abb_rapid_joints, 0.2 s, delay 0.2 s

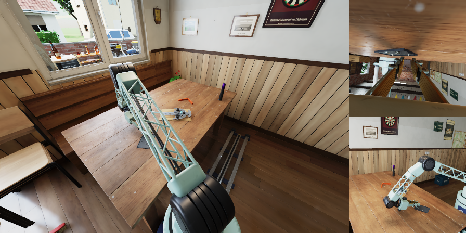R joints 22 66 77 -14 107 -6, 581 -304 800, -93 13 -34, -16 -99 5, 29. Torso joints 12. Base. Head -56 37. Camera 29 138 1456, 45 -67 -60, -83 -56 0
MoveAbsJ [22.0,66.2,76.5,-13.6,106.6,-5.7], vmax, fine, tool0;
g_MoveTo 29.1;
Set_torso [11.7];
Set_base [0.0,0.0,0.0];
Set_head [-56.2,36.7];

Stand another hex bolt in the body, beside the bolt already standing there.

MoveAbsJ [22.1,66.5,76.9,-13.6,105.9,-5.6], vmax, fine, tool0;
g_MoveTo 12.6;
Set_base [0.0,-0.1,0.0];
